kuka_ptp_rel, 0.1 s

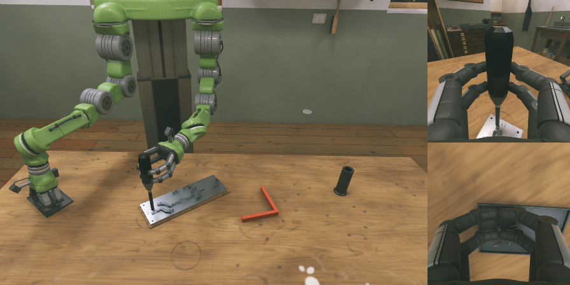R joints 31 1 75 20 32 -107 139, 522 -469 11, 10 -10 -99, -71 -70 0, 0, tips 18 -7 130, 18 5 130, -18 7 131, -18 -7 131. L joints -19 -16 59 62 62 -38 50, 636 -112 192, 70 -70 -12, -71 -71 -1, 27, tips 19 21 146, 18 -22 146, -18 -22 146, -18 21 146. Torso joints 615. Base. Camera 1292 -64 717, -81 20 -55, 23 97 1

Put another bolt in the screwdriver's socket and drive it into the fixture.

R: PTP_REL {A1 -0.04, A2 0.08, A3 0.04, A4 -0.06, A5 0.04, A6 -0.10, A7 0.08}
L: GRIP(12.4)
